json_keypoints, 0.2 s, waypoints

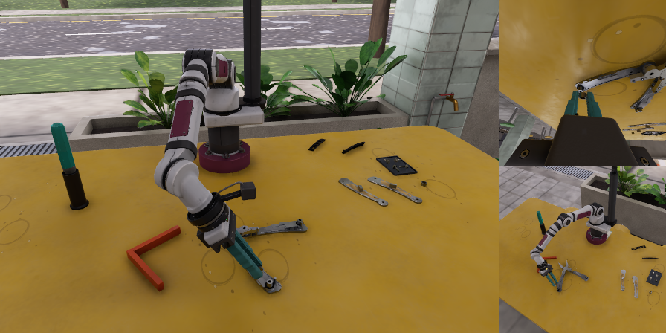R 550 0 54, 9 53 -84, -99 17 0, 15. Camera 1041 -95 548, -87 15 -48, 17 99 0
{"arm": {"points": [539.3, -63.5, 155.1, 567.2, -3.1, 53.7, 532.3, 2.8, 53.8]}}

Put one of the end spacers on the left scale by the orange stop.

{"arm": {"points": [541.2, -69.7, 136.0, 570.0, 6.8, 47.0, 541.8, 12.1, 47.0]}}
